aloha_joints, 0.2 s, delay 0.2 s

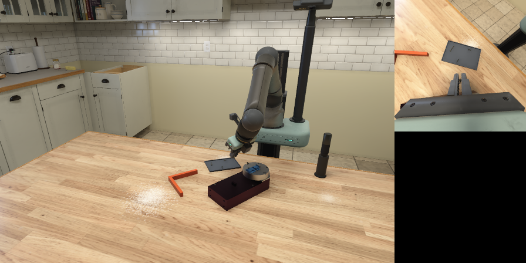R joints 4 45 3 78 -24 82 -46, 569 -97 107, -40 -35 -85, -79 60 12, 6. Torso joints 430. Base. Camera 1518 95 608, -87 -32 -38, -34 94 -2
[0.064, 0.786, 0.060, 1.367, -0.419, 1.437, -0.811, 0.05, 0.430, 0.000, 0.000, 0.000]

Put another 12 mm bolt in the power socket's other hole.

[-0.121, 0.880, 0.036, 1.258, -0.667, 1.583, -0.950, 0.00, 0.430, 0.000, 0.000, 0.000]
